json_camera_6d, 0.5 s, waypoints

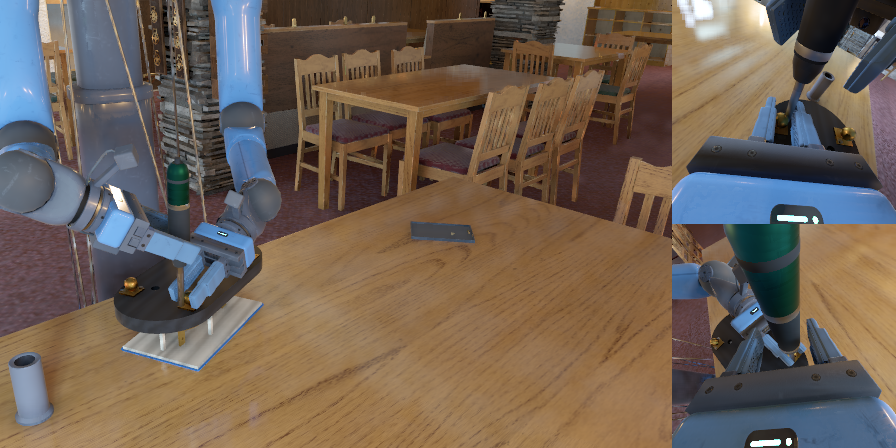R -220 24 868, 72 34 61, 45 43 -78, 62. L -222 103 905, -40 65 -65, -92 -28 29, 25. Base. Camera 573, 3 -92 -38
{"right": {"position": [-0.220, 0.024, 0.868], "rotation": [0.526, -0.836, -0.156, 0.455, 0.431, -0.779], "gripper": 0.062}, "left": {"position": [-0.222, 0.103, 0.905], "rotation": [-0.001, -0.707, -0.707, -0.915, -0.285, 0.286], "gripper": 0.025}, "base": [0.000, 0.000, 0.000]}

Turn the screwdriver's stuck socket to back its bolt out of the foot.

{"right": {"position": [-0.221, 0.024, 0.869], "rotation": [0.526, -0.836, -0.156, 0.455, 0.431, -0.779], "gripper": 0.062}, "left": {"position": [-0.221, 0.102, 0.905], "rotation": [0.022, -0.702, -0.712, -0.918, -0.296, 0.263], "gripper": 0.000}, "base": [0.000, 0.000, 0.000]}
